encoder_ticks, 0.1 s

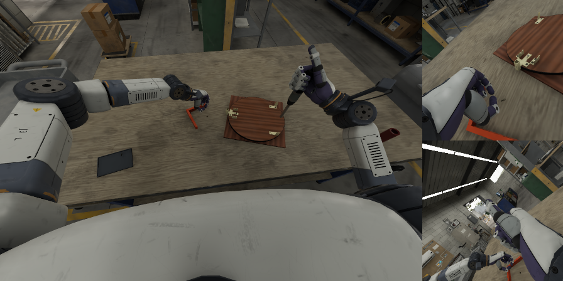R joints -15 43 24 120 126 -36 20, 467 -287 333, 22 97 9, 96 -23 17, 0, tips 68 94 80, 22 35 64, 5 32 59, -11 29 55, -27 35 67. L joints 83 19 -109 75 86 -28 25, 614 -39 56, -14 -18 -97, -77 63 -1, 0, tips 18 -38 107, 19 -57 108, 6 -43 74, -10 -40 66, -21 -39 60. Torso joints 670. Base. Camera 116 -9 604, 49 -6 -87, -13 -99 0
1883,2542,2319,3411,3478,1642,2275,0,68,94,80,22,35,64,5,32,59,-11,29,55,-27,35,67,2988,2259,811,2902,3022,1728,2331,0,18,-38,107,19,-57,108,6,-43,74,-10,-40,66,-21,-39,60,670,0,0,2048

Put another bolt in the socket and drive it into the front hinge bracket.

1881,2547,2322,3415,3477,1645,2280,0,64,96,80,22,36,61,5,36,56,-11,31,51,-28,37,63,2966,2247,801,2869,3037,1748,2296,0,17,-38,106,19,-56,108,6,-44,74,-10,-40,67,-21,-39,59,668,0,0,2048
